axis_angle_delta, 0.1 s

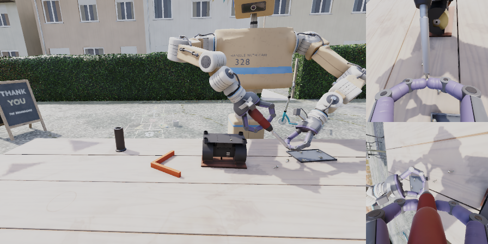R 470 -45 150, -3 70 -71, 3 -71 -70, 23, tips 0 -20 130, 0 19 130. L 472 45 55, 30 -66 -69, -95 -20 -22, 0, tips 0 7 128, 0 -7 128. Base. Camera 1154 -297 366, -96 -7 -28, -7 100 -2

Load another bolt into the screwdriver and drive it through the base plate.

right position: 0.0 0.1 -0.1; rotation: -0.11 -0.77 0.63 3.2; gripper: 0.8; thumb: 0.0 1.3 -0.7; index: 0.0 -2.2 -1.5
left position: 0.0 0.0 0.0; thumb: 0.0 -0.7 -0.2; index: 0.0 1.8 -1.8
base: 0.0 0.0 0.0
